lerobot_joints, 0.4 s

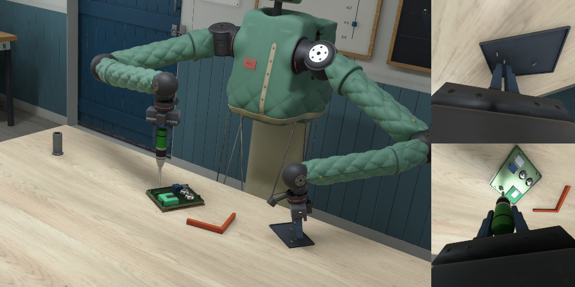R joints 74 34 -77 109 78 -97 46, 710 -42 229, 1 0 -100, -46 89 0, 36. L joints 33 67 -52 113 62 -94 162, 606 478 30, -11 17 -98, -85 -53 0, 7. Torso joints 716. Base. Camera 2083 1066 898, -79 -51 -35, -57 82 9
{"right_j1.pos": 73.8, "right_j2.pos": 33.5, "right_j3.pos": -77.1, "right_j4.pos": 109.5, "right_j5.pos": 78.1, "right_j6.pos": -97.4, "right_j7.pos": 46.1, "right_grip.pos": 33, "left_j1.pos": 33.3, "left_j2.pos": 67.2, "left_j3.pos": -52.3, "left_j4.pos": 112.5, "left_j5.pos": 61.8, "left_j6.pos": -93.6, "left_j7.pos": 162.0, "left_grip.pos": 7, "t1.pos": 715.5, "forward.pos": 0.0, "left.pos": 0.0, "turn_left.pos": 0.0}

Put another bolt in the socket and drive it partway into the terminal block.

{"right_j1.pos": 73.2, "right_j2.pos": 33.7, "right_j3.pos": -78.3, "right_j4.pos": 109.3, "right_j5.pos": 77.2, "right_j6.pos": -95.9, "right_j7.pos": 46.0, "right_grip.pos": 24, "left_j1.pos": 34.0, "left_j2.pos": 67.4, "left_j3.pos": -53.2, "left_j4.pos": 112.5, "left_j5.pos": 62.0, "left_j6.pos": -93.3, "left_j7.pos": 162.2, "left_grip.pos": 8, "t1.pos": 716.0, "forward.pos": 0.0, "left.pos": -0.1, "turn_left.pos": 0.0}
